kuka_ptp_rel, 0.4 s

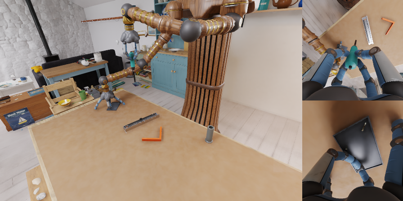R joints 49 40 -51 59 27 -88 -64, 708 -540 3, -3 -4 -100, 55 83 -5, 0, tips 0 -8 163, 137 0 165, 0 8 162, -137 0 165. L joints 1 88 -73 86 90 -100 6, 605 -215 503, -4 -12 -99, -19 97 -11, 28, tips 0 22 177, 24 -4 179, -3 -25 179, -24 2 175. Torso joints 454. Base. Camera 1251 656 737, -59 -64 -49, -71 70 -7

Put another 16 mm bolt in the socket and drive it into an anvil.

R: PTP_REL {A1 0.30, A2 -0.09, A3 0.00, A4 0.80, A5 -0.08, A6 -0.62, A7 0.07}
R: GRIP(0.1)
R: SET_index({index_x -6.9, index_y 0.0, index_z 4.3})
R: SET_ring({ring_x 5.9, ring_y 0.0, ring_z 3.9})
L: GRIP(13.2)
